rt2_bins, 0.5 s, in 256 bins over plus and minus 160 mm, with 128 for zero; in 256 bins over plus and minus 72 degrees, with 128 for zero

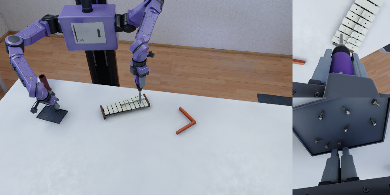R 544 -166 31, -32 13 -94, -37 -93 0, 8. L 541 316 201, 1 -2 -100, -82 -57 0, 37. Base. Camera 1466 341 1040, -70 1 -72, 2 100 -1

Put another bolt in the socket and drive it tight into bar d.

0 128 128 127 128 128 128 231 128 128 128 128 128 128 182 128 128 128
